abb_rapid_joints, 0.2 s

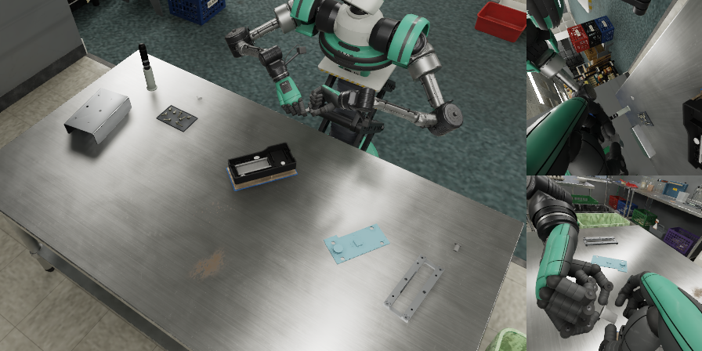R joints 72 41 -51 113 85 -69 28, 455 9 244, -27 36 -89, 73 68 6, 16, tips 18 25 106, 17 68 107, 6 44 74, -10 40 66, -21 39 59. L joints 52 49 -37 121 107 -62 -120, 449 18 248, 61 -68 -41, 78 59 18, 3, tips 17 -34 106, 18 -60 107, 7 -44 68, -10 -41 61, -21 -40 55. Torso joints 209. Base. Camera 1529 556 1349, -53 -35 -77, -55 83 -1
T_ROB_R: MoveAbsJ [71.8,40.5,-51.0,113.1,84.6,-69.1,28.1], vmax, fine, tool0;
T_ROB_R: g_MoveTo 15.7;
T_ROB_R: Set_thumb [17.6,25.2,106.4];
T_ROB_R: Set_index [17.4,68.0,107.3];
T_ROB_R: Set_middle [6.4,43.7,74.0];
T_ROB_R: Set_ring [-10.3,40.3,65.8];
T_ROB_R: Set_little [-21.4,38.8,59.2];
T_ROB_L: MoveAbsJ [52.1,49.4,-36.9,121.3,107.3,-61.6,-120.1], vmax, fine, tool0;
T_ROB_L: g_MoveTo 2.7;
T_ROB_L: Set_thumb [17.4,-33.8,105.7];
T_ROB_L: Set_index [18.2,-59.5,107.3];
T_ROB_L: Set_middle [6.5,-43.5,68.2];
T_ROB_L: Set_ring [-9.6,-40.9,60.5];
T_ROB_L: Set_little [-21.3,-40.4,55.1];
Set_torso [208.9];
Set_base [0.0,0.0,0.0];

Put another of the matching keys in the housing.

T_ROB_R: MoveAbsJ [74.2,40.9,-49.4,111.6,87.1,-72.0,27.7], vmax, fine, tool0;
T_ROB_R: Set_thumb [17.6,25.6,106.4];
T_ROB_R: Set_middle [6.4,43.5,73.8];
T_ROB_R: Set_ring [-10.3,40.3,65.9];
T_ROB_R: Set_little [-21.2,38.8,59.1];
T_ROB_L: g_MoveTo 0.8;
T_ROB_L: Set_thumb [17.4,-35.0,105.6];
T_ROB_L: Set_index [18.1,-58.4,106.8];
T_ROB_L: Set_middle [6.5,-43.6,68.6];
T_ROB_L: Set_ring [-9.7,-41.1,60.6];
T_ROB_L: Set_little [-20.6,-39.6,55.7];
